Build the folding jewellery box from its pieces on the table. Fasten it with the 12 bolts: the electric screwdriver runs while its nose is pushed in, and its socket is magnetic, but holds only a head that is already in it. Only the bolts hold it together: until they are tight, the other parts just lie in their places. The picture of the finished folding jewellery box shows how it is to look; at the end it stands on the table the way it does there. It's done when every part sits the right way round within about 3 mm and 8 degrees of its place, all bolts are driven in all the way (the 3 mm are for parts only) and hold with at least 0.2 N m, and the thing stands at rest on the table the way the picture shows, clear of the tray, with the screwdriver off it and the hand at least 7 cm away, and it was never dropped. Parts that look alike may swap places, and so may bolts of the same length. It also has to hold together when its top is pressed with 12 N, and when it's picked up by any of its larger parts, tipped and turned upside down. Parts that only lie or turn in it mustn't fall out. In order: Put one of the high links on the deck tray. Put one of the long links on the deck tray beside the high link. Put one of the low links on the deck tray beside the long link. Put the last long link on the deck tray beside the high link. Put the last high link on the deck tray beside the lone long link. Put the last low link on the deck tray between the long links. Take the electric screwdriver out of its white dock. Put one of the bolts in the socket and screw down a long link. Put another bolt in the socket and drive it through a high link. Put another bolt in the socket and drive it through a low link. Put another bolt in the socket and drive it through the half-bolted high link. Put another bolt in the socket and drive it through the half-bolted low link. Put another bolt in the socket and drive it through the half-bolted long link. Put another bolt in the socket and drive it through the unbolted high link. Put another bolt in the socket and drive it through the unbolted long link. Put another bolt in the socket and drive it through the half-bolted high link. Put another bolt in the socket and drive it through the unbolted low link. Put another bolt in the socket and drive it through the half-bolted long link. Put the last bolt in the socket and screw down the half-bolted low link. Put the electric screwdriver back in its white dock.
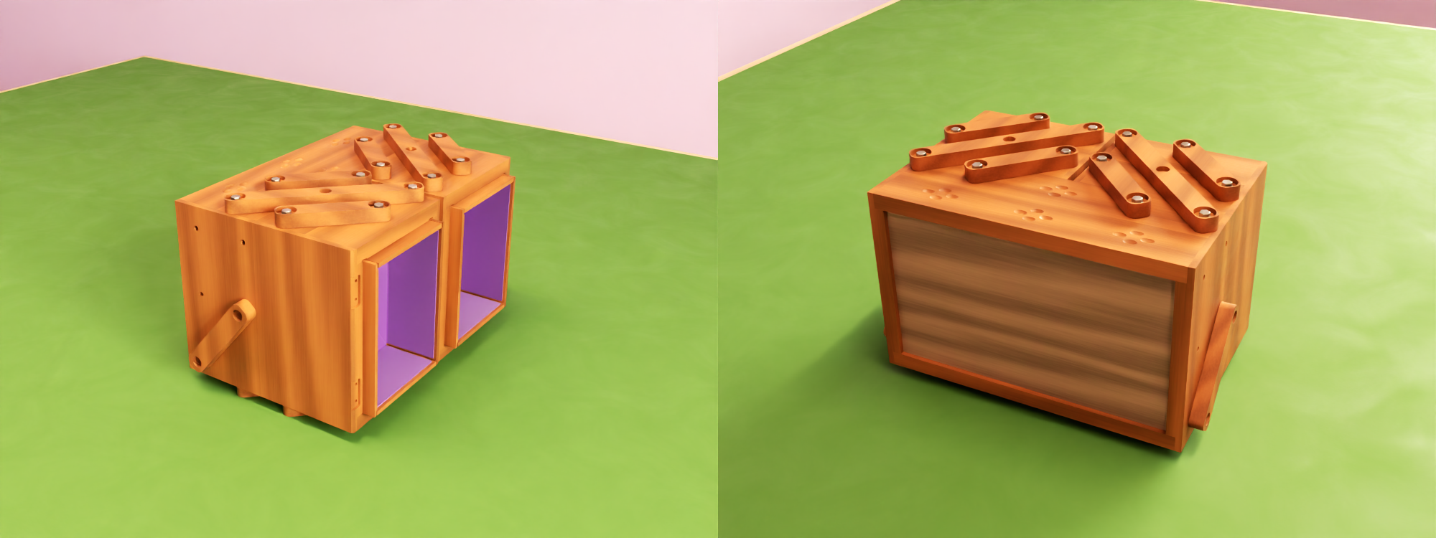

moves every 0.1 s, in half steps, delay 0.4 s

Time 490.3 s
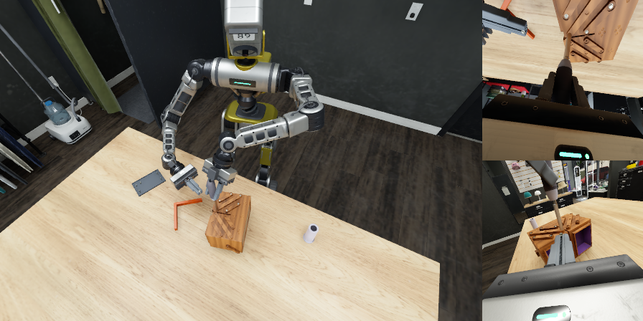C551 R449708377570509429429500430002e401702488 L465686360468584456580499440029e552631402

L486448515
L470438531
L450438547
L438450556500498500500e444462520
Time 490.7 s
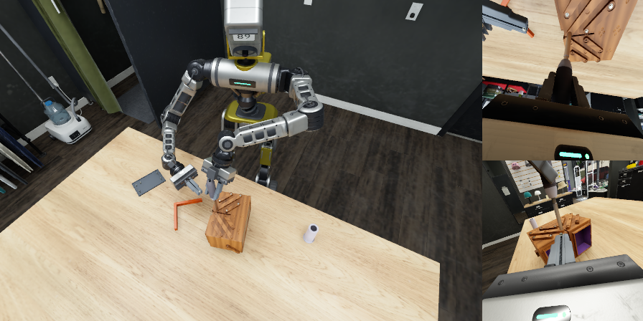C551 R449708377570509429429500430002e401702488 L465684360468584456581500442029e551630403

L439470554
L450490544
L468508525
L487518511
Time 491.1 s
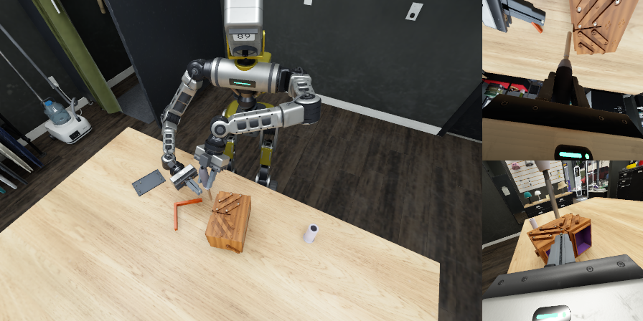C551 R449708377570509429429500430002e401702488 L458672366468584456581500442029e546624405

L498516503
hold
hold
hold
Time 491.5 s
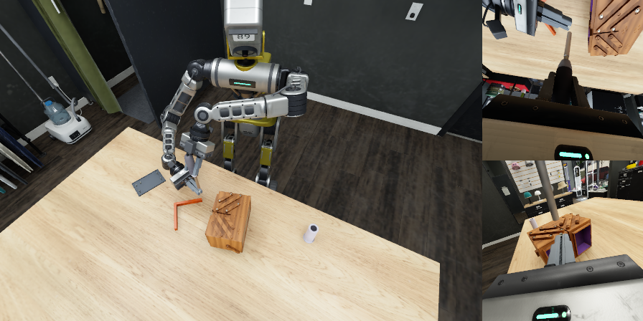C551 R449708377570509429429500430002e400702488 L447669375469584456582500443029e536621408

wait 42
R500498500
R500494500
R500488500
R499484502
R499484502
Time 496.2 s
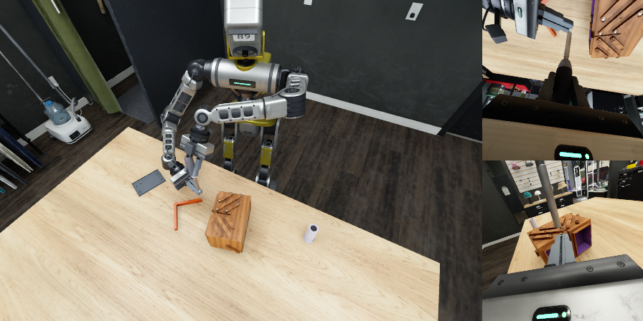C551 R449708377570509429429500430002e400702488 L447671376469584456582500443029e536622407

R499486502
R500488500
R500488500
R500486500
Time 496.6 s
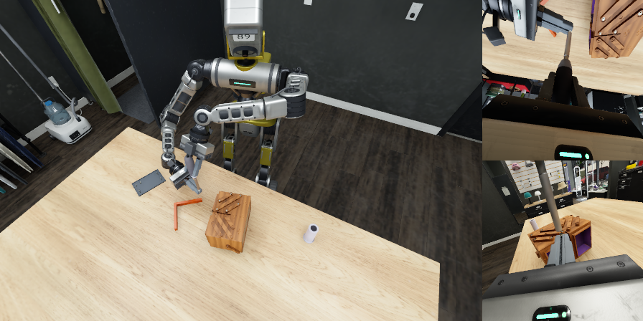C551 R449706377570509429429500430002e399701488 L447671376469584456582500443029e536622407

R500484500
R501484498
R501486498
R500488500497500498500
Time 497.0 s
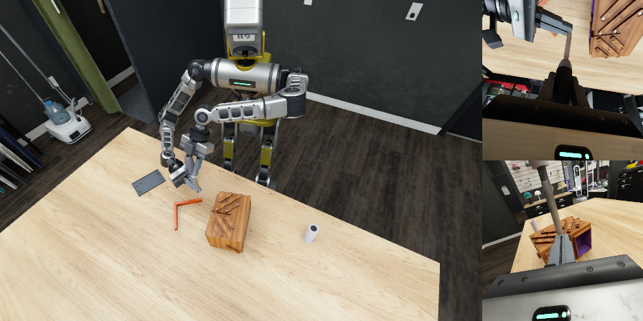C551 R449704378570509429429501430002e398700487 L447671376469584456582500443029e536621408

R500492500
R503496499
R501502498
R500506500
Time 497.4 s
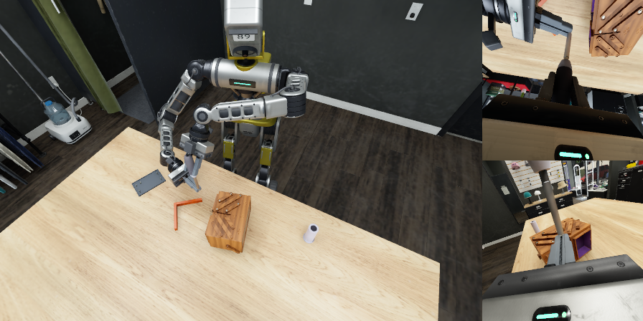C551 R449702377570510429429500430002e397699487 L447670375469584455582500443029e536621408

R499506502
R500506500
hold
hold
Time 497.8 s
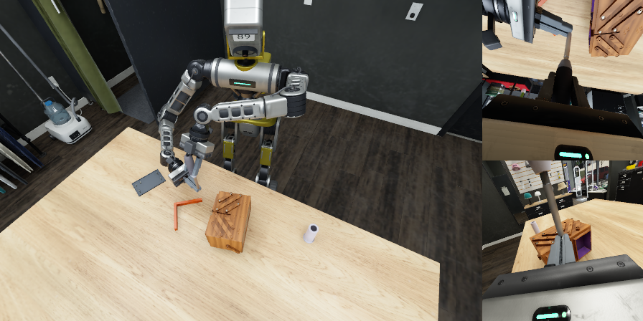C551 R449702377570509429429500430002e397700487 L447670375469584455582500443029e536621408

hold
hold
hold
hold
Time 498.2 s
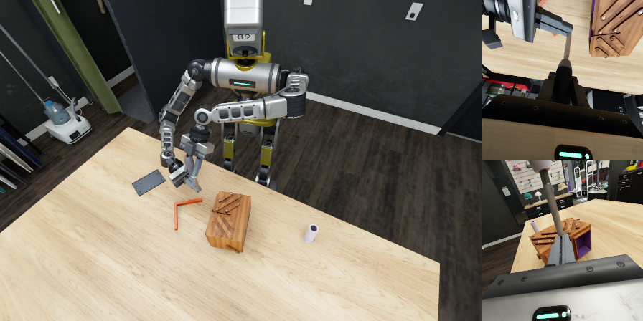C551 R449704377570508429429500430002e398701487 L447671375469584455582500443029e536621407

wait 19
R500500500500500500514
R500500500500500500511
hold
hold
hold
R502502501
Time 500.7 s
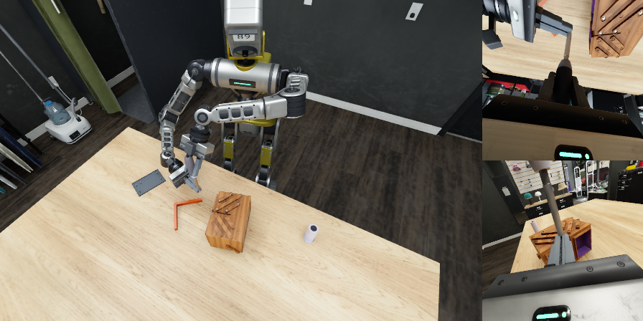C551 R449704377570509429429500430006e398701487 L447671376469584455582500443029e536621407

R497504505 L500492500
R490506513 L501480498
R477508523502500501500 L510468492
R458514538507500504500 L532466475500498500500
R440518545513500510504 L553474455
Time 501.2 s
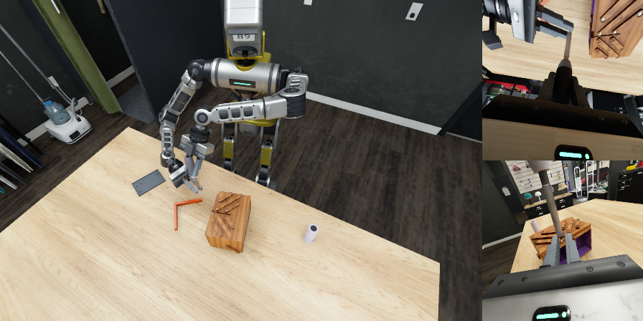C551 R449704377570508429429500430013e398701487 L447671376469584456582500443029e536622407

R426522549524500519500 L569492439500498500500
R416526550534500525500 L575512431500496500500
R413526548537502527500 L574530432
R411526542537504527500 L564542440498498499500
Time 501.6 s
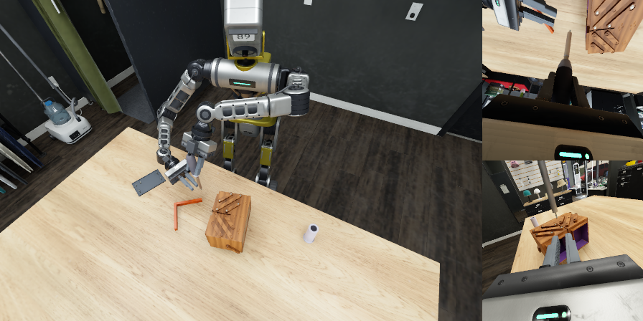C551 R442706384570513430429501430014e395699493 L452665372469584456582500443029e538620407

R412526541537502527500 L549548457498498499500
R410528541537502527500 L534544474500498500500
R409530543536504529500 L516534489
R409528543538506530500 L507520497
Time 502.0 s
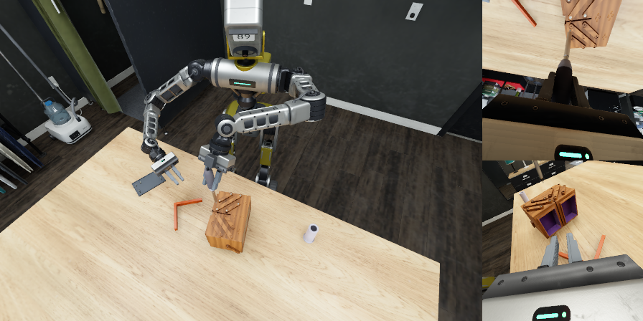C551 R423712394564542436428504431017e382685501 L468669357470584455583500445029e551623405

R408526540538506530500
R406528539536506529500 L499500502
R407530537535506531500
R410532537535506531500
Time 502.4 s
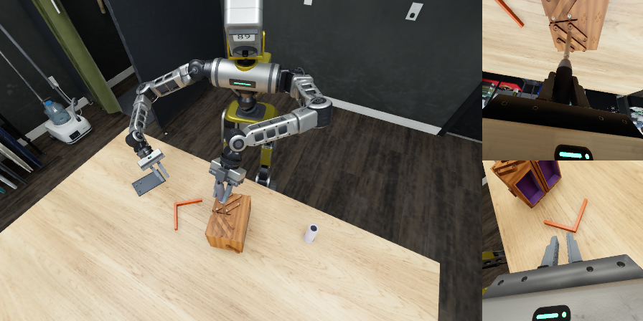C551 R404718403550571450424507435017e376673502 L474678352471584455584500446029e557628403

R413538539535506531500
R416542538534506532500
R420548536533506531500
R431550529527504525500
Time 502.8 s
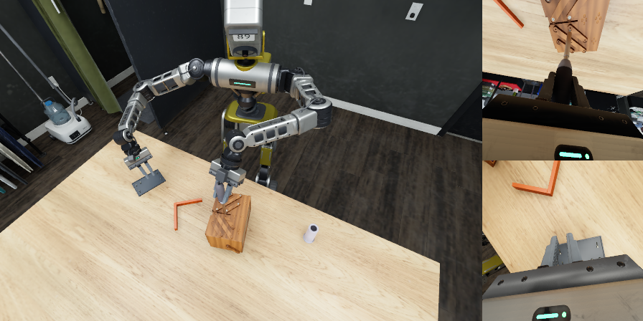C551 R383724411529591470420506441017e375668500 L474679352471584455584500446029e557629403

R453554520517502518500
R473552510508502510500
R489540503502500504500
R497524501
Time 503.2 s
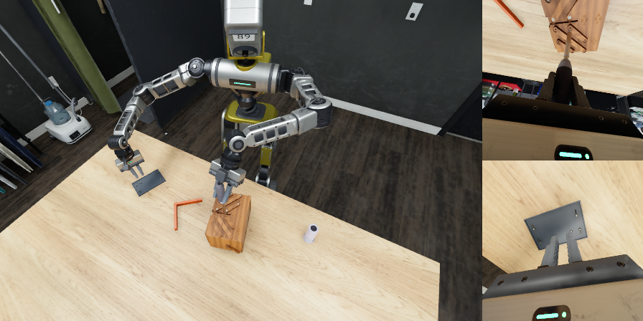C551 R364734419507600494416502446017e376669494 L474679352471584455584500446029e557629403

hold
hold
R501500498
hold
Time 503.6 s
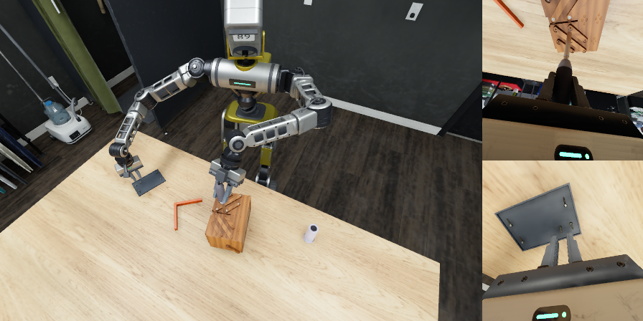C551 R359744421500600500415500447017e378672489 L474679352471584455584500446029e557629403

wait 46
R500500500500500500492
R500506500 L500502500
R500514500 L500506500
R502518501 L501512498
R500518500500502500500 L501514498
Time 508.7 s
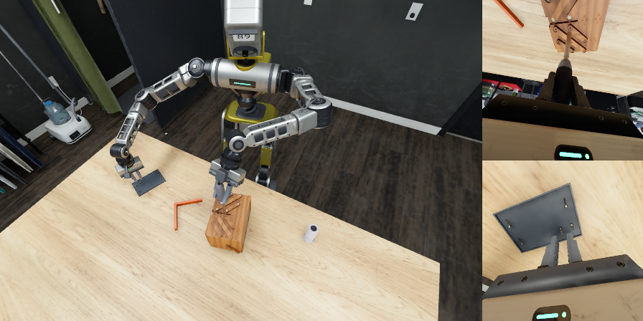C551 R359744421500600499415500447017e378673489 L474679352471584455584500446029e557629403

R501516498 L503512499
R503512499 L502508501
L498504499
R499500502500500500503
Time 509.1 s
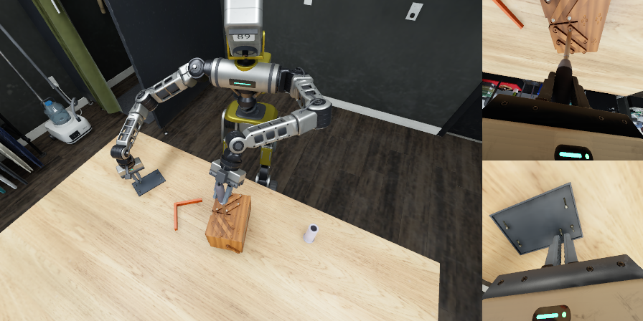C551 R359747421500600499415500447007e379674489 L474680352470584455584500446029e557630403

R500500500500500500503 L497500498
L496500495
R500500500500500500496 L496500495
L496500495
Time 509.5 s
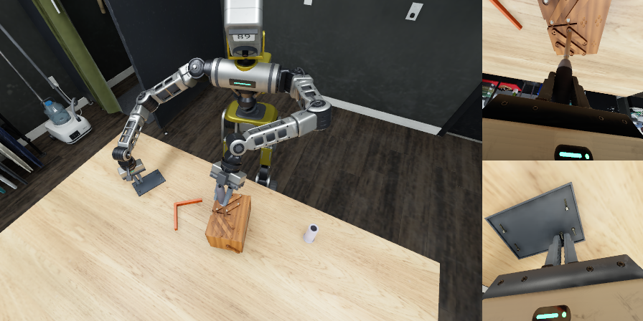C551 R360749421500600499415500447007e379675488 L474682352471584454584500446029e557631403

R502500497 L498502499
R505500491 L502504501
R506500490 L503504502
R504500493 L503502502
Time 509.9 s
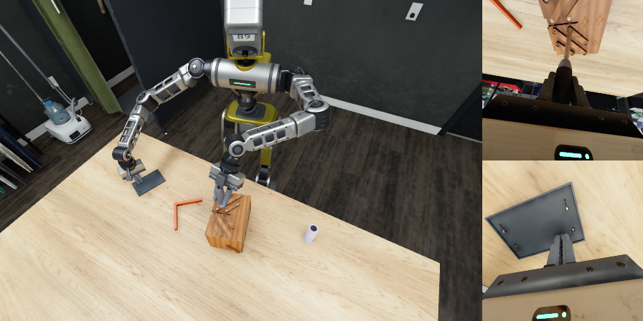C551 R360749421500600499415500447003e379675488 L473683351471584455584500446029e556631403

R502502497
R499506497
hold
R500506500 L500500500
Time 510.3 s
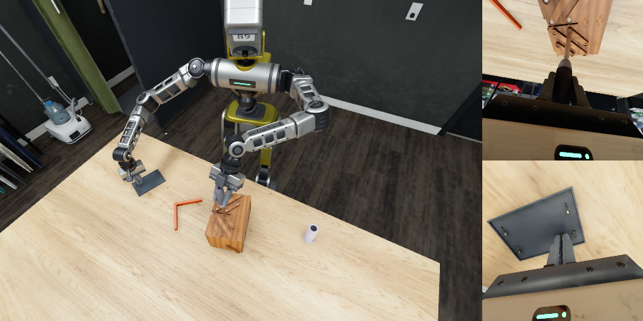C551 R360749420500600499415500447003e380675487 L473684351471584455584500446029e556631403

hold
R500506500500500500495
hold
hold
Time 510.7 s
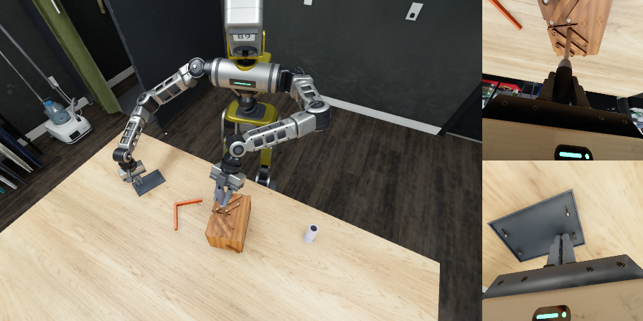C551 R361750419500600499415500447003e380676486 L474684352470584455584500446029e557631403

hold
hold
hold
hold
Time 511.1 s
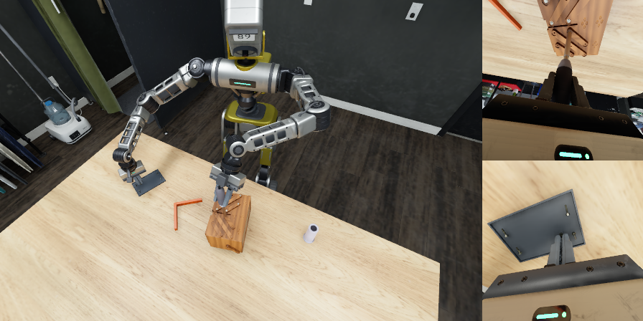C551 R361750419500600500415500447002e380676486 L474684352470584455584500446029e557631403

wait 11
R500496500
R501484498 L500502500
R512462491497498498500 L500504500
R533444485492498493500 L500508500
R557446476484496483500 L500510500
R578458463474494473500 L500514500
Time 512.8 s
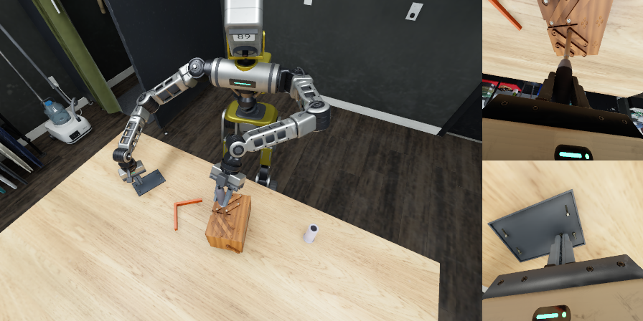C551 R361749419500600500415500447002e380675486 L474684352470584455584500446029e557631403

R589472458469494470500 L500514500
R592478453466494468500
R592480453465494469500 L501512498
R592482453465494469500 L500514500
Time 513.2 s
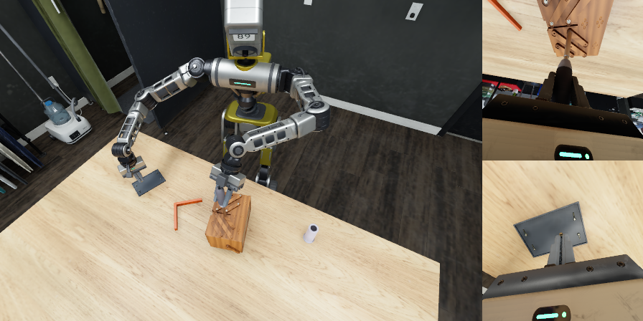C551 R368739416506600493416501446002e378672489 L474685352470584455584500446029e557632403

R594482452465494469500
R594482452465494469500
R592482453464494471500 L500512500500500500500
R591480454462494470500
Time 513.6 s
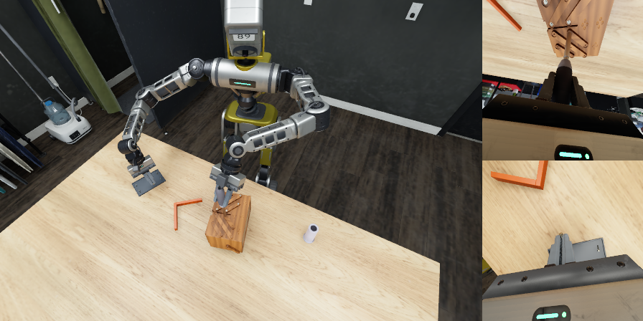C551 R388733406529591470420506441002e378674494 L474685352470584454584500446029e557632403

R593478454462496470500
R592478453463496473500 L501512498
R591476454463496473500
R587474457463498473500 L501514498
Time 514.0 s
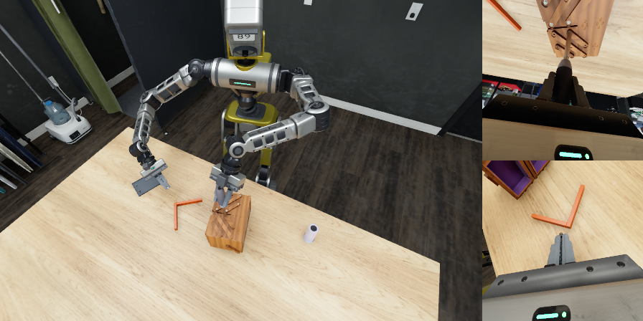C551 R408729396550571450424508435002e381681495 L474685352471584454584500446029e557632402

R583468459464498474500
R581460462466498475500
R566454468475500480500 L499514497
R547452477484500488500
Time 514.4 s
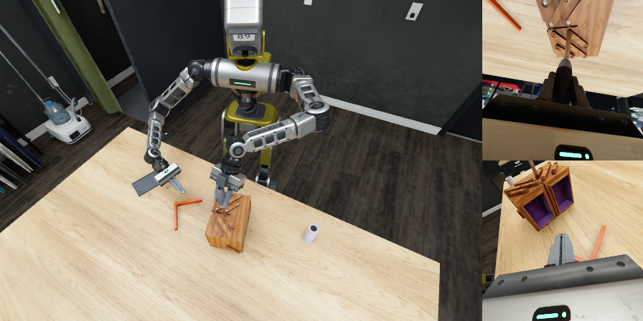C551 R429724387564541436428505431002e389693493 L474685352470584454584500446029e557632402

R526458488491500495500
R509470496
R501484498
hold
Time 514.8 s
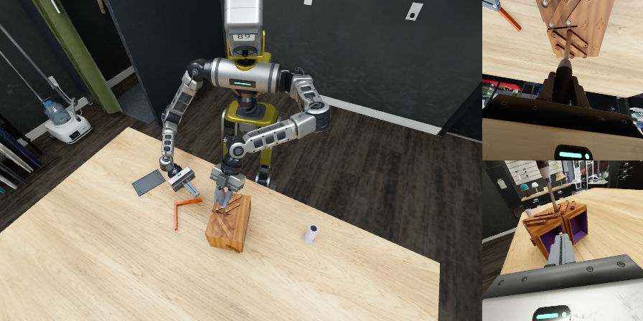C551 R446715379570513430429501430002e402704489 L474686352470584454584500446029e557632402

R500500500
hold
L500514500
hold
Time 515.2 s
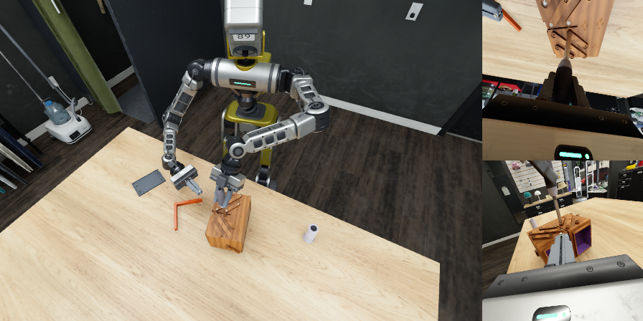C551 R449708377570508429429500430002e402704488 L474686352471584454584500446029e557632402

L499514497
L499514497
hold
L501514498
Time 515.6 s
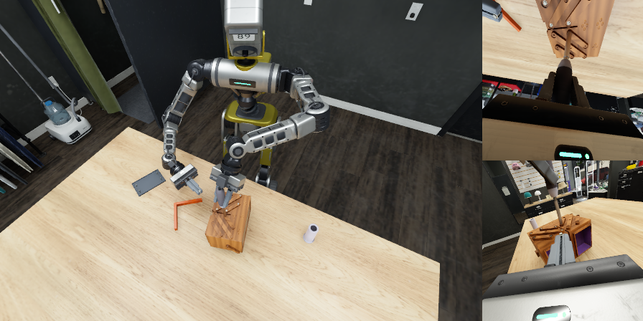C551 R449708378570508429429500430002e402704488 L474686352471584454584500446029e557632402

hold
L501514498
hold
hold
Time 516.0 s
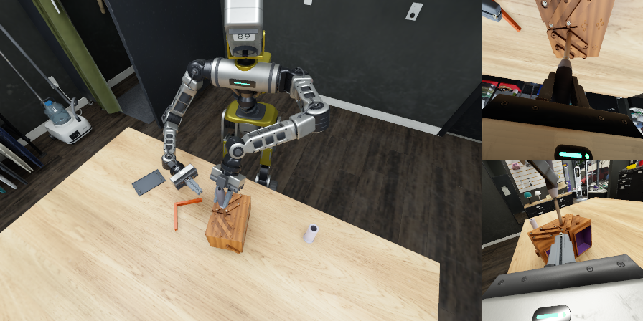C551 R449708378570508429429500430002e402704488 L474686352471584454584500446029e556633402

L501514498
L501516498
hold
L499514497
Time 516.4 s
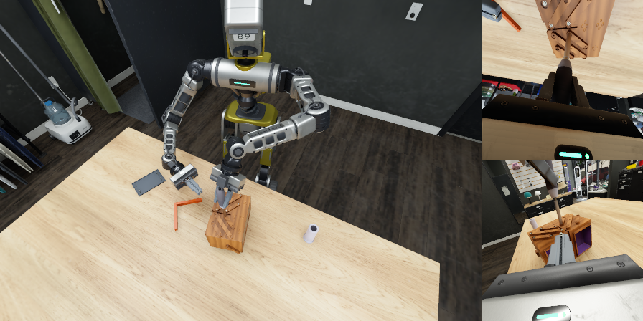C551 R449708378570508429429500430002e402704488 L474686352470584454584500446029e557633402

hold
hold
hold
L501516498
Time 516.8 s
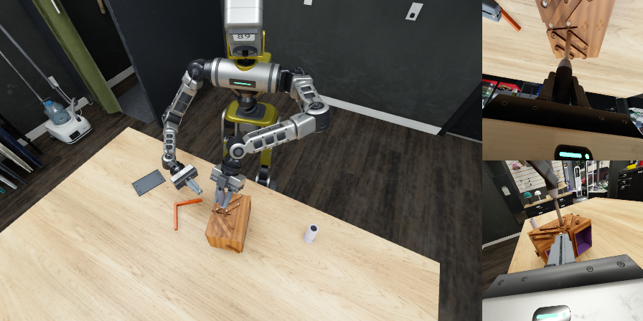C551 R449708378570508429429500430002e402704488 L474687352471584454585500447029e557633402

hold
hold
R499502497 L501510498500498500500
L501500498500494500500
L501496498500494500500
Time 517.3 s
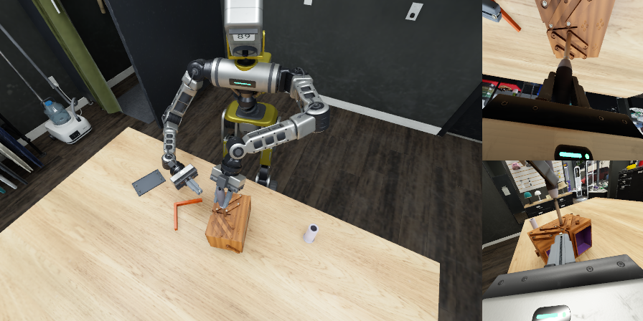C551 R449708378570508429429500430002e402704488 L474687352470584454584500446029e557633402

L501494498
L500484500
L499470502
L487450513
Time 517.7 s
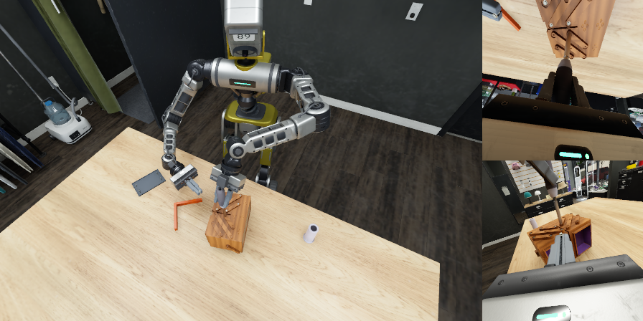C551 R449708377570509429429500430002e402704488 L474686352471584454585500447029e557632402

L470438526501502498500
L452436541500504500500e465460512
L440444557500506500500
L432460566500506500500
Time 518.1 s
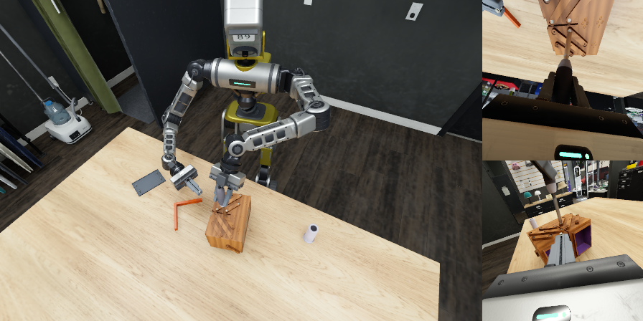C551 R449708377570509429429500429002e402704488 L474683352472584453586500448029e557631403

L425472569500504500500
L431494561500504500500
L442512549500504500500
L465522530
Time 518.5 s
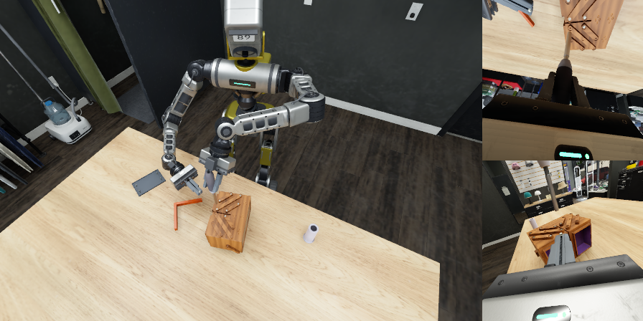C551 R449708377570509429429500430002e402704488 L464670360471584454584500446029e550623405

L486524512499502502500
L498516503
L500506500
hold
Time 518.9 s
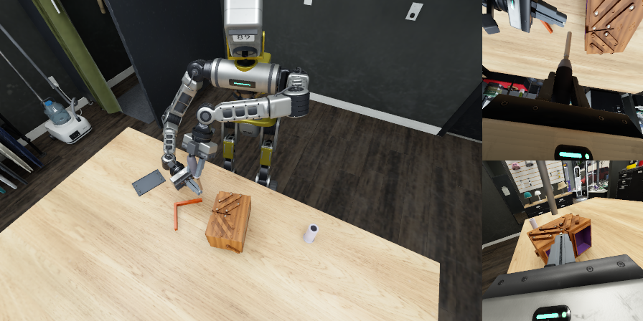C551 R449708377570509429429500430002e402704488 L449668374470584455582500443029e537621407

hold
hold
L502498501
hold
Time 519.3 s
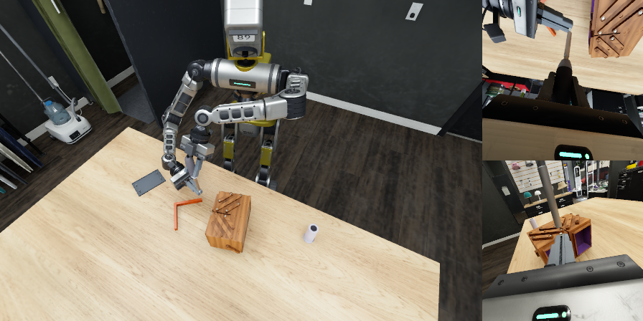C551 R449708377570509429429500429002e402704488 L447672375469584455582500443029e536622407

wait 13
R500498500
R500492500
R501488498
R501484498
R500482500
